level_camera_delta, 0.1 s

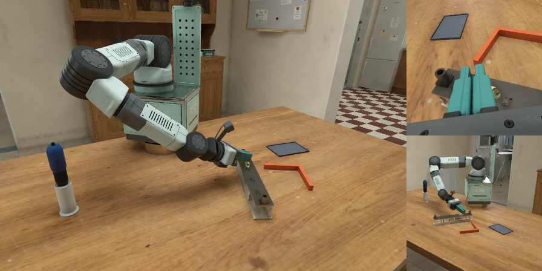R 151 396 746, 81 36 47, 51 -2 -86, 6. Camera 472, 1 40 92, 100 -2 0

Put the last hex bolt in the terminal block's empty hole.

R497502498508500486494
